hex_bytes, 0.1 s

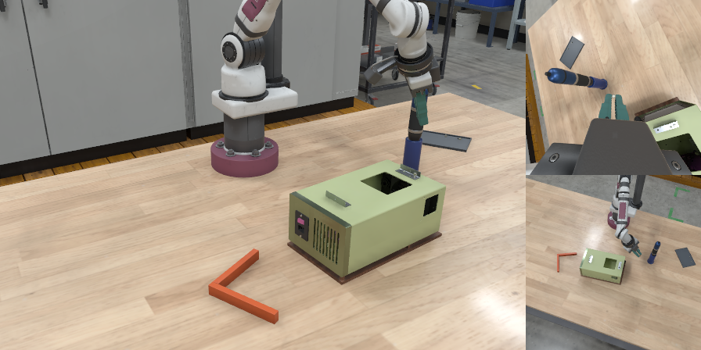R 326 386 1061, 31 87 39, 7 39 -92, 6. Camera 583, 0 44 90, 100 0 0

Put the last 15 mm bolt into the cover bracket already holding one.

77C8A67A77887B773BFFF
